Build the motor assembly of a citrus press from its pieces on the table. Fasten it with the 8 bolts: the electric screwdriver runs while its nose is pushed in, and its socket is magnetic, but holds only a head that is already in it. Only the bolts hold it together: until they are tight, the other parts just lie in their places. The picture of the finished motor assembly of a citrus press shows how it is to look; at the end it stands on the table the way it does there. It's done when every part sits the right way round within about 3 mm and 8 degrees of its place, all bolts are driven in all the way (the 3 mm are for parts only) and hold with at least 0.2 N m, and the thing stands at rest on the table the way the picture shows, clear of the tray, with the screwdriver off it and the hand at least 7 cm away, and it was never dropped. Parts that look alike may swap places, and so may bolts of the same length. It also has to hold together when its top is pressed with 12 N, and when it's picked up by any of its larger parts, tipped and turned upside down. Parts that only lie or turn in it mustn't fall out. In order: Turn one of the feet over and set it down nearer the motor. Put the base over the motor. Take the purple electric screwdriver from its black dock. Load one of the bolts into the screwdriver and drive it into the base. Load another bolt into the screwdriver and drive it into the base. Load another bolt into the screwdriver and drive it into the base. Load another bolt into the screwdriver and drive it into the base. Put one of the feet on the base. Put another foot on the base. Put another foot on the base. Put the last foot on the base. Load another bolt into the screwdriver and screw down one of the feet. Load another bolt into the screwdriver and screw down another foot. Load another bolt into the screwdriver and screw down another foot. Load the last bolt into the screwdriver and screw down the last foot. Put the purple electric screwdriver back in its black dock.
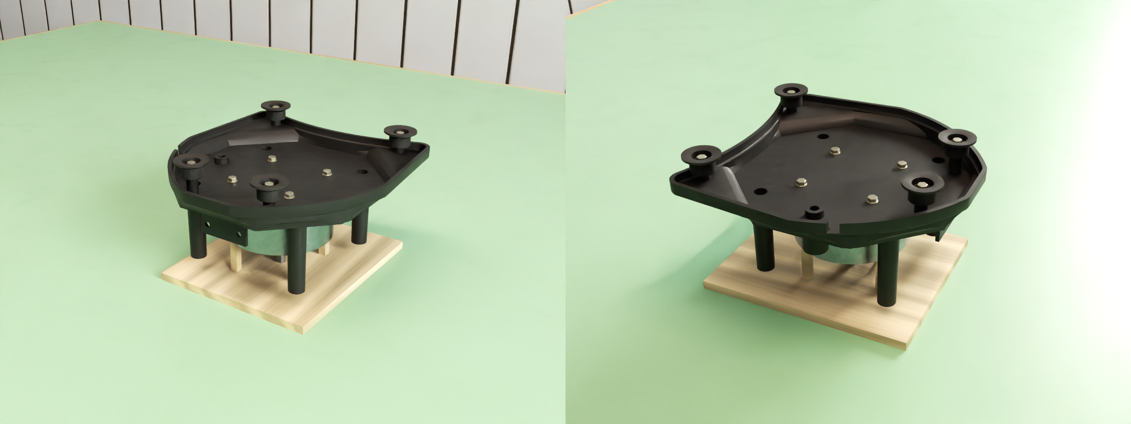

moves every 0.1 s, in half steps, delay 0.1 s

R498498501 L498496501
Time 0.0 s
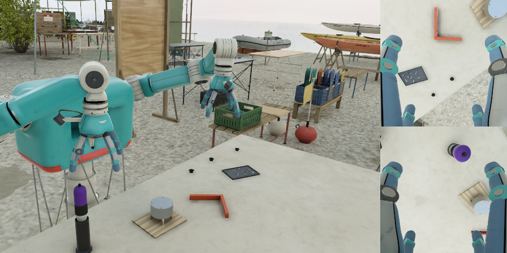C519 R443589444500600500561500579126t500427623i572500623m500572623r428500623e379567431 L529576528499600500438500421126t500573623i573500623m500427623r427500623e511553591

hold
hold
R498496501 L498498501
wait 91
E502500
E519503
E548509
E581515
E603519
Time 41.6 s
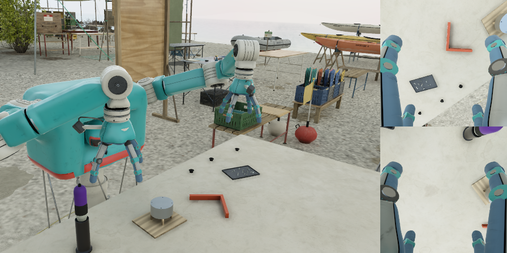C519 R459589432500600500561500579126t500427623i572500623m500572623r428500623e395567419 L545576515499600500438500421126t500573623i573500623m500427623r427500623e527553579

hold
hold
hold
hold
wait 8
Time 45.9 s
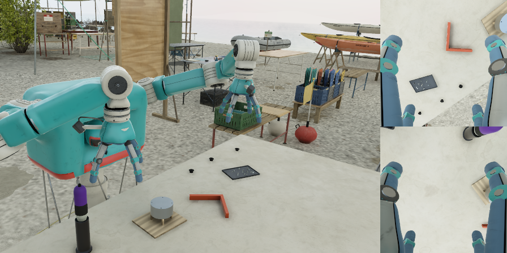C519 R459589432500600500561500579126t500427623i572500623m500572623r428500623e395567419 L545576515499600500438500421126t500573623i573500623m500427623r427500623e527553579

hold
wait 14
E506502
E527508
E554515
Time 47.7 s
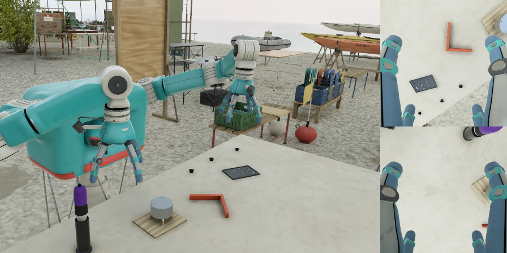C519 R459589432500600500561500579126t500427623i572500623m500572623r428500623e395567419 L545576515499600500438500421126t500573623i573500623m500427623r427500623e527553579

E570519
E565518
hold
hold
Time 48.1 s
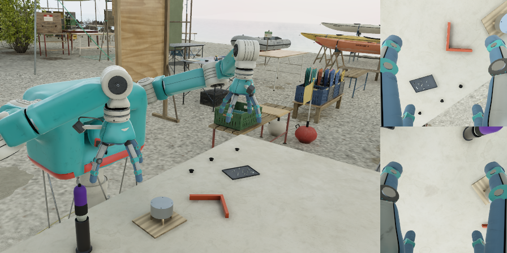C519 R459589432500600500561500579126t500427623i572500623m500572623r428500623e395567419 L545576515499600500438500421126t500573623i573500623m500427623r427500623e527553579

hold
hold
hold
hold
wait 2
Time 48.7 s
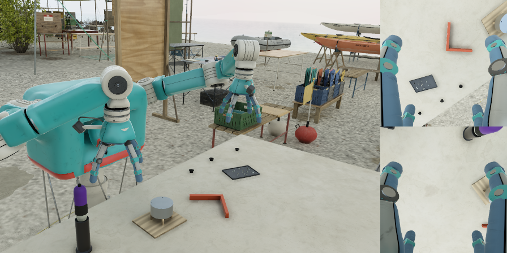C519 R459589432500600500561500579126t500427623i572500623m500572623r428500623e395567419 L545576515499600500438500421126t500573623i573500623m500427623r427500623e527553579

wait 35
R494500501t500501501i498500501m500498501r502500501
R484508499500496500500t500506502i491500503m500491503r509500503e480494494
R470518495500490500500t500514504i479500505m500479505r521500505e456488491
R447536490500486500500t500527504i459500503m500459503r541500503e428482487
R430552487500482500500t500527502i459500500m500459500r541500500e409488487
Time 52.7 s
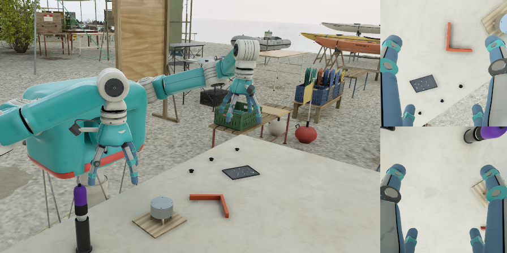C519 R452594430499600500556500583096t500442627i552500628m500552628r448500628e386565417 L545577516499600500438500421126t500573623i573500623m500427623r427500623e527553579

R422558484501478498500t500531497i454500489m500454489r546500489
R420564485500476500500t500485496i517500496m500517496r483500496
R421564486500476500500t500486495i528500497m500528497r472500497
R422564489500476500500t500493496i524500499m500524499r476500499
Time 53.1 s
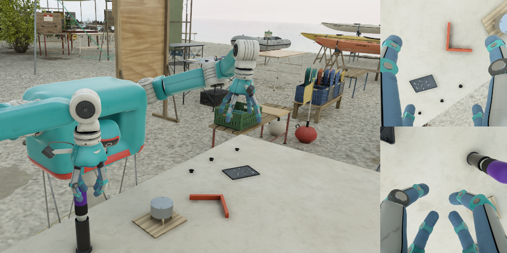C519 R438606427500600500544500590063t500454627i530500625m500530625r470500625e365567416 L545576515499600500438500421126t500573623i573500623m500427623r427500623e527553579

R419562489500476500500t500502498i511500498m500511498r489500498
R418562488500476500500t500502500i498500499m500498499r502500499
R420562487500478500500t500503500
R420560487500478500500t500510500i495500500m500495500r505500500
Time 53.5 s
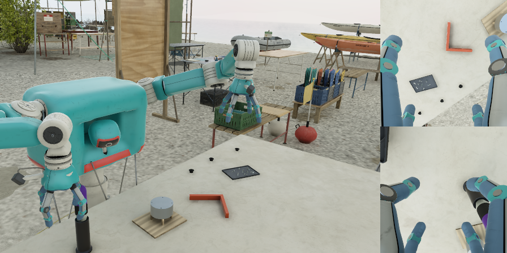C519 R421621425500600500527500596081t500451623i546500623m500546623r454500623e346567420 L545576515499600500438500421126t500573623i573500623m500427623r427500623e527553579

R420562487500476500500t500506500i495500500m500495500r505500500
R418564488500476500500t500508500i490500500m500490500r510500500
R420564487500478500500i490500500m500490500r510500500
R423562487500478500500t500510500i491500500m500491500r509500500
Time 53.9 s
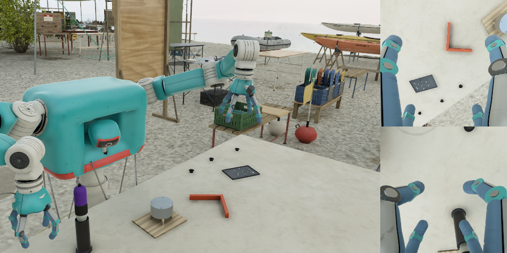C519 R402637421500600500508500600061t500462623i537500623m500537623r463500623e332562427 L545576515499600500438500421126t500573623i573500623m500427623r427500623e527553579

R424562485500476500500t500505500i497500500m500497500r503500500
R424562485500476500500t500513497i483500495m500483495r517500495
R425562488500478500500t500524490i466500484m500466484r534500484
R431556489499480502500t500533481i456500470m500456470r544500470
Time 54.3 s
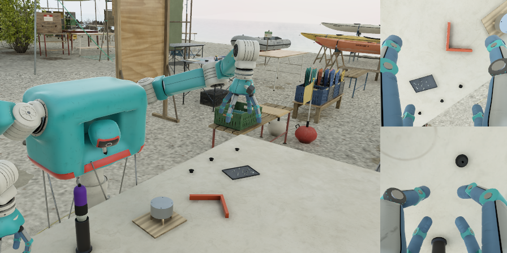C519 R386651418500600501491499600027t500478620i518500619m500518619r482500619e327558433 L545576515499600500438500421126t500573623i573500623m500427623r427500623e527553579

R449538491499486502500t500525486i468500478m500468478r532500478
R470520495500492500500t500483509i521500511m500520511r479500511
R487508499i522500512r478500512
Rt500483508m500519509
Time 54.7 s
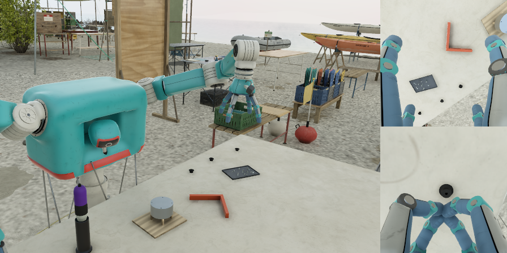C519 R378657417500600501483499599013t500485618i511500617m500512617r489500617e325557434 L545576515499600500438500421126t500573623i573500623m500427623r427500623e527553579

hold
hold
hold
R499496502
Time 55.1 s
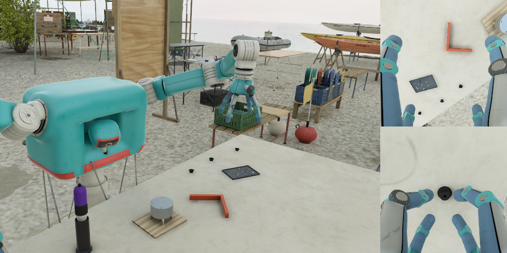C519 R378658417500600501484499599040t500473623i527500623m500526623r473500623e325557434 L545576516499600500438500421126t500573623i573500623m500427623r427500623e527553579

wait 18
R497502501
R496508500t500505500i495500500m500496500r505500500
R494516498t500504498i494500498m500495498r506500498
R495522497t500505498i492500497m500493498r508500497
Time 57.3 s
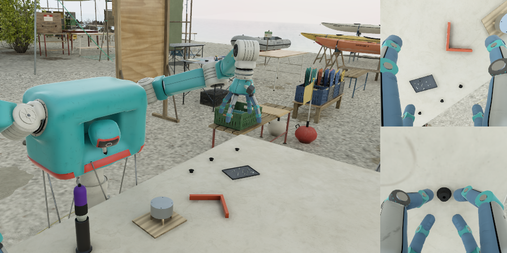C519 R378659417500600501484499599036t500476623i525500623m500525623r475500623e326558433 L545576516499600500438500421126t500573623i573500623m500427623r427500623e527553579

R497522498t500504499i493500498m500494499r507500498
R497518501m500496499
R497512501t500502500i498500500r502500500
R499506502t500502500i498500500m500497500r502500500
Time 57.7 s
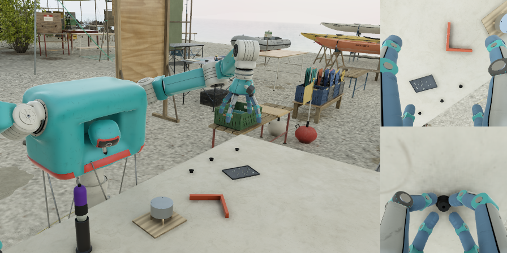C519 R377665416500600501484499599024t500480622i517500621m500518621r483500621e327561431 L545576515499600500438500421126t500573623i573500623m500427623r427500623e527553579

R499502502t500498501i505500502m500503502r495500502
Ri505500502m500504502r495500502
hold
Rt500503501i497500501m500497501r503500501
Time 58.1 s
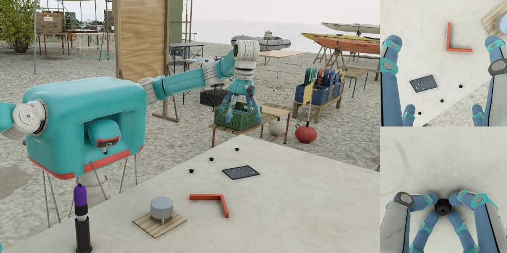C519 R377665417500600501484499599028t500479623i521500623m500521623r479500623e327562431 L545576516499600500438500421126t500573623i573500623m500427623r427500623e527553579

hold
Rt500504500i495500500m500495500r505500500
Rt500505500i494500500m500494500r506500500
Rt500505500i494500500m500494500r506500500
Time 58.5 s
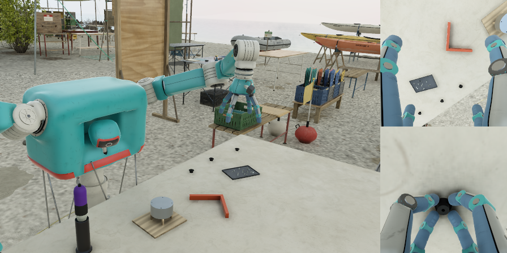C519 R377665417500600501484499599019t500484623i516500623m500516623r484500623e327561431 L545576516499600500438500421126t500573623i573500623m500427623r427500623e527553579

Rt500505500i495500500m500495500r505500500
Rt500505500i494500500m500494500r506500500
Rt500502499i496500498m500495498r505500498
Rt500505497i493500495m500492495r508500495
Rm500492495
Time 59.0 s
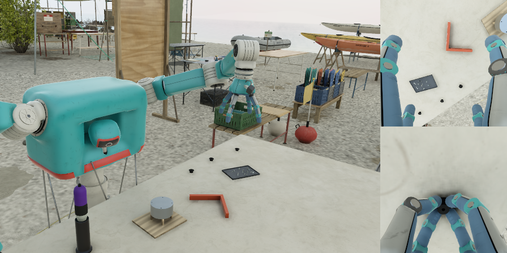C519 R377665417500600501484499599012t500487624i513500624m500513624r486500624e327561431 L545576516499600500438500421126t500573623i573500623m500427623r427500623e527553579

Ri493500496r507500496
Rt500504498
hold
hold
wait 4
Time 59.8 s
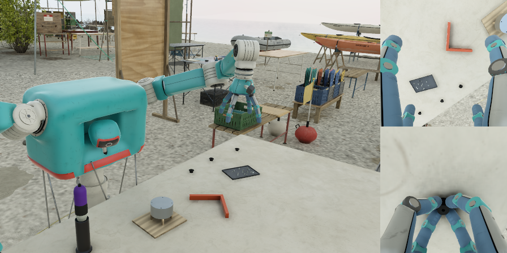C519 R377665417500600501484499599012t500487623i513500623m500513623r486500623e327561431 L545576516499600500438500421126t500573623i573500623m500427623r427500623e527553579

hold
Ri494500498
hold
Ri494500497
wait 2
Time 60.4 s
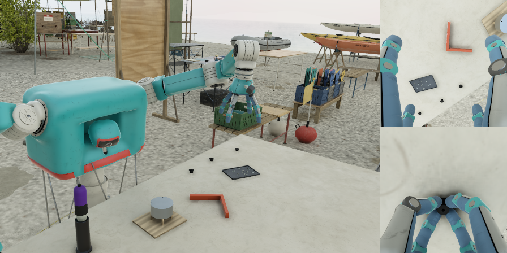C519 R377665417500600501484499599012t500487623i513500623m500513623r486500623e327561431 L545576516499600500438500421126t500573623i573500623m500427623r427500623e527553579

hold
hold
hold
hold
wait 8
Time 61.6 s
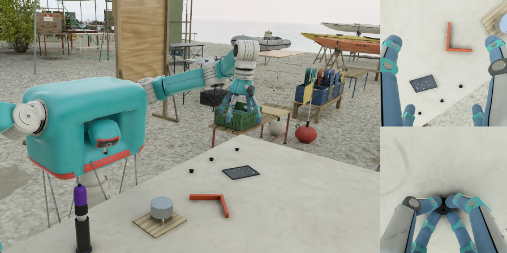C519 R377665417500600501484499599012t500487623i513500623m500513623r486500623e327561431 L545576516499600500438500421126t500573623i573500623m500427623r427500623e527553579

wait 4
Rt500505497
hold
hold
Rt500504498
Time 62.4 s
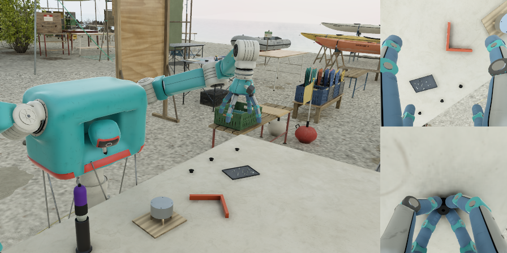C519 R377665417500600501484499599012t500487623i513500623m500513623r486500623e327561431 L545576516499600500438500421126t500573623i573500623m500427623r427500623e527553579

hold
hold
hold
hold
Ri494501498
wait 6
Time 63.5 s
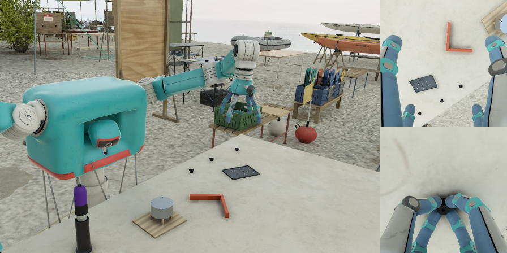C519 R377665417500600501484499599012t500487623i513500623m500513623r486500623e327561431 L545576516499600500438500421126t500573623i573500623m500427623r427500623e527553579

Rr507501497
Rr507501497
Rr507501497
Ri494501497r507501497
Ri494501497r507501497
Ri494501497r507501497
Ri494501497r507501497
Ri494501497r507501497
Ri494501497r507501497
Ri494501497r507501497
Ri494501497r507501497
Rr507501497
Ri494501498r507501497
Ri494501498r507501497
Ri494501497m500492496r507501497
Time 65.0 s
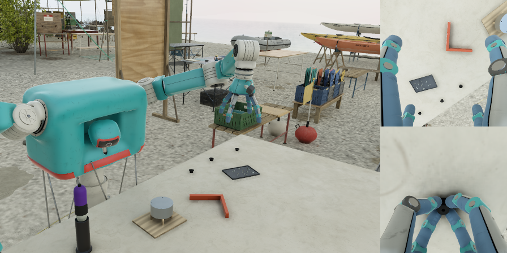C519 R377665417500600501484499599012t500487623i513500623m500513623r486500623e327561431 L545576516499600500438500421126t500573623i573500623m500427623r427500623e527553579

Ri494501497r507501497
Ri494501497r507501497
Ri494501497r507501497
Ri494501497r507501497
Ri494501497r507501497
Ri494501497r507501497
Ri494501497r507501497
Ri494501497r507501497
Ri494501498r507501497
Ri494501498r507501497
Ri494501497r507501497
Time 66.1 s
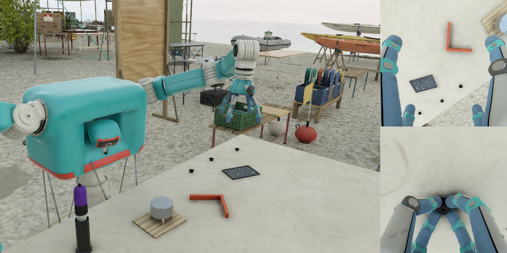C519 R377665417500600501484499599012t500487623i513500623m500513623r486500623e327561431 L545576516499600500438500421126t500573623i573500623m500427623r427500623e527553579

Ri494501497r507501497
Ri494501497r507501497
Ri494501497r507501497
Ri494501497r507501497
Ri494501497r507501497
Ri494501497r507501497
Ri494501497r507501497
Ri494501497r507501497
Ri494501498r507501497
Ri494501498r507501497
Ri494501497r507501497
Ri494501497r507501497
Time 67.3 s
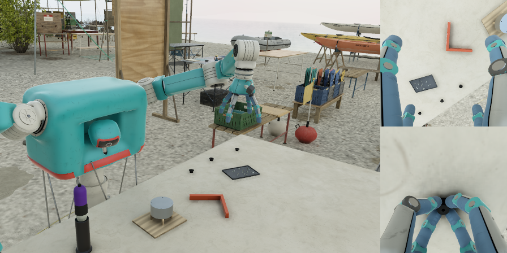C519 R377665417500600501484499599012t500487623i513500623m500513623r486500623e327561431 L545576516499600500438500421126t500573623i573500623m500427623r427500623e527553579

Ri494501497r507501497
Ri494501497r507501497
Ri494501497r507501497
Ri494501498r507501497
Ri494501498r507501497
Ri494501498r507501497
Ri494501497r507501497
Ri494501497r507501497
Ri494501497r507501497
Ri494501497r507501496
Ri494501497r507501497
Ri494501497r507501497
Ri494501497r507501497
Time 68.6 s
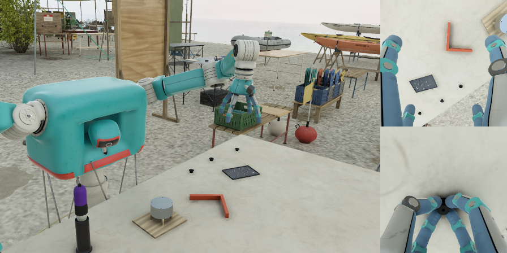C519 R377665417500600501484499599012t500487623i513500623m500513623r486500623e327561431 L545576516499600500438500421126t500573623i573500623m500427623r427500623e527553579

Ri494501497r507501497
Ri494501497r507501497
Ri494501497m499491495r507501497
Ri494501497r507501497
Ri494501497r507501497
Ri494501498r507501497
Ri494501498r507501497
Ri494501497r507501497
Ri494501497m499491496r507501497
Ri494501497m499491496r507501497
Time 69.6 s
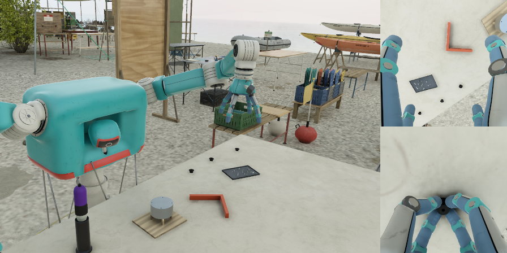C519 R377665417500600501484499599012t500487623i513500623m500513623r486500623e327561431 L545576516499600500438500421126t500573623i573500623m500427623r427500623e527553579

Ri494501498m499491496r507501497
Ri494501497r507501497
Ri494501497r507501497
Ri494501497r507501497
Ri494501497r507501497
Ri494501497r507501497
Ri494501497r507501497
Ri494501497m499491495r507501497
Ri494501497m499491495r507501497
Rt500503498i494501497m499491495r507501497
Ri494501498m499491496r507501497
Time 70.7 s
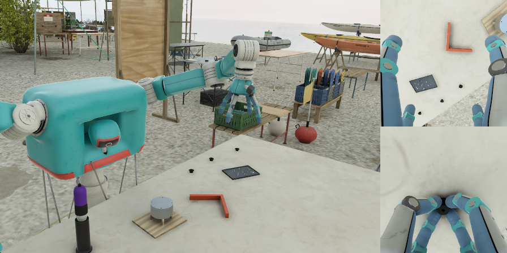C519 R377665417500600501484499599012t500487623i513500623m500513623r486500623e327561431 L545576516499600500438500421126t500573623i573500623m500427623r427500623e527553579

Ri494501498m499491496r507501497
Rt500504499i494501498m499491496r507501497
Ri494501497m499491495r507501497
Ri494501497r507501497
Ri494501497m499491495r507501497
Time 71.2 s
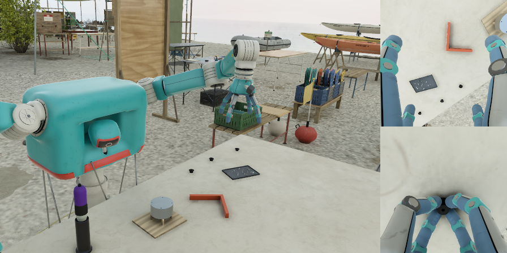C519 R377665417500600501484499599012t500487623i513500623m500513623r486500623e327561431 L545576516499600500438500421126t500573623i573500623m500427623r427500623e527553579

Ri494501497m499491496r507501497
Ri494501497m499491496r507501497
Ri494501497m499491496r507501497
Ri494501497m499491495r507501497
Ri494501497m499491495r507501497
Ri494501497m499491495r507501497
Ri494501497m499491496r507501497
Ri494501497m499491496r507501497
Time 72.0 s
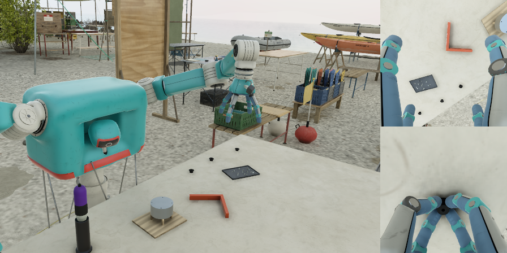C519 R377665417500600501484499599012t500487623i513500623m500513623r486500623e327561431 L545576516499600500438500421126t500573623i573500623m500427623r427500623e527553579

Ri494501497m499491496r507501497
Rt500504498i494501497m499491495r507501497
Ri494501497m499491495r507501497
Ri494501497m499491495r507501497
Ri494501497m499491496r507501497
Ri494501497m499491496r507501497
Ri494501497m499491496r507501497
Ri494501497r507501497
Ri494501497m499491495r507501497
Ri494501497m499491495r507501497
Ri494501497m499491495r507501497
Ri494501497m499491496r507501497 Lt500499500i499500500m500501500r501500500
R500488500i494501497m499491496r507501497 L493498500497496505500t500498501i497500501m500503501r503500501
R500474500i494501497m499491496r507501497 L482498498490492512500t500489504i483500505m500517505r517500505e504498519
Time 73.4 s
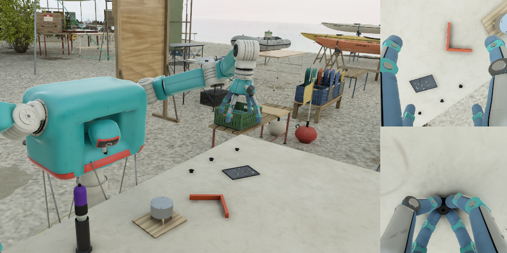C519 R377664417500600501484499599012t500487623i513500623m500513623r486500623e326561431 L544576515497600498440496420126t500571624i571500624m500429624r429500624e527553579

R512452503502498497500i494501498m499491496r507501497 L466502497477484528500t500478504i467500505m500533505r533500505e512496545
R527430510505494492500i494501498m499491496r507501497 L449506498465476544500t500465503i447500499m500553499r553500499
R547420516510492488500i494501497m499491495r507501497 L437512498457468553500t500472499i458500495m500542495r542500495e528544584
R563424521515490484500i494501497m499491495r507501497 L432514495453466560500t500472494i460500484m500540484r540500484
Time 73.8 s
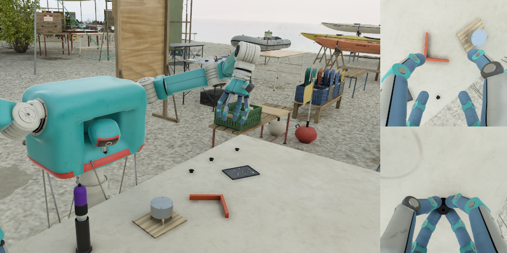C519 R385650419506600506479495598012t500487623i513500623m500513623r486500623e325555435 L532579514469590469463459417043t500536627i520500624m500480624r480500624e531557592

R570430521519488481500i494501497m499491495r507501497 L428510490452466564500t500475487i473500478m500527478r527500478
R574434521520486480500i494501497m499491496r507501497 L431508485454468565500t500471481i477500477m500523477r523500477
R576436522520486480500i494501497m499491496r507501497 L437508477457472568500t500504502i520500508m500480508r480500508
R578436523520488480500i494501497m499491496r507501497 L443508466458476570500t500513508m500480511
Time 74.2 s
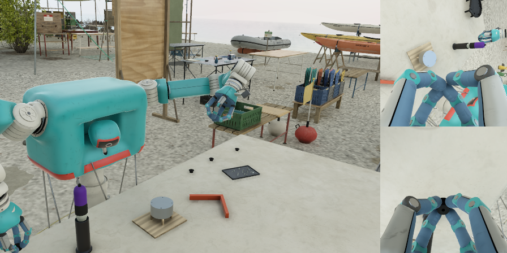C519 R401636424520596522468485594012t500487623i513500623m500513623r486500623e327556433 L517580508444552435510427433016t500517619i512500617m500487617r488500617e535573609

R579438524521488478500i494501497m499491496r507501497 L450506459461480573500i520500510r480500510
R579436524521488478500i494501497m499491496r507501497 L455504455464484572500t500506502
R578436523518488478500i494501497m499491495r507501497e532518473 L465500459470490559500
R577438525518488478500i494501497m499491495r507501497 L474500470479494541500
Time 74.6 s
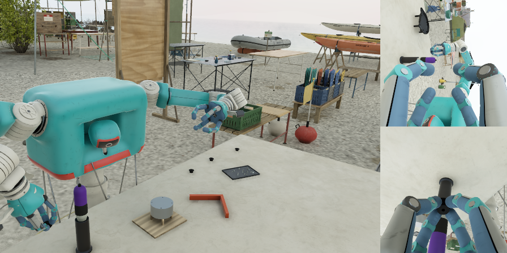C519 R417624429530588536458478588012t500487623i513500623m500513623r486500623e332561428 L509581500438510423548427452039t500527623i526500623m500474623r474500623e534594610

R575442531519488477500i494501497m499491495r507501497 L485498483488496523500
R574446537519488477500i494501497m499492496r507501497
R575450543516490475500i494501497m499492496r507501497
R575454550514492474500i494501497m499492496r507501497
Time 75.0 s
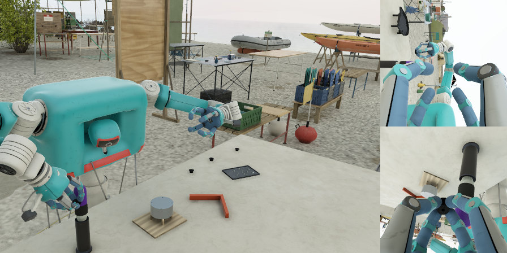C519 R434613437541576550447475581012t500487623i513500623m500513623r486500623e340566422 L508581497439500421556430456040t500527623i526500623m500474623r474500623e532600609

R573460556515494472500i494501497m499492496r507501497e540518482
R574462559515494472500i494501497m499492496r507501497
R574462559514494474500i494501497m499492496r507501497
R574460559514494474500i494501497m499492496r507501497
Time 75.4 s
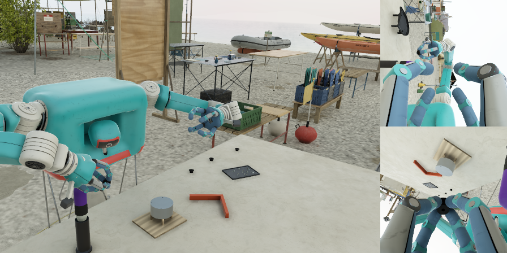C519 R452604450553559561437478575012t500487623i513500623m500513623r486500623e350571418 L508580498438500421556430456040t500527623i526500623m500474623r474500623e533600609

R572462558515494472500i494501497m499491496r507501497
R575464557515496472500i494501497m499491496r507501497
R575464557515496472500i494501497m499492496r507501497
R573462560515494472500i494501497m499492495r507501496
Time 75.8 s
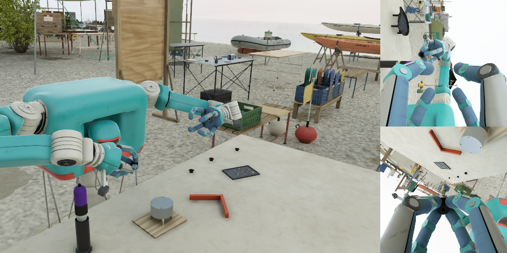C519 R467597461559543568431483571012t500487623i513500623m500512623r486500623e363578415 L508581498438500421556430456040t500527623i526500623m500474623r474500623e533600609

R573462560514494474500i494501497m499492495r507501496
R577460558513494473500i494501497m499492496r507501497
R580460557514494471500i494501497m499492496r507501497
R579460559515496472500i494501497m499492496r507501497
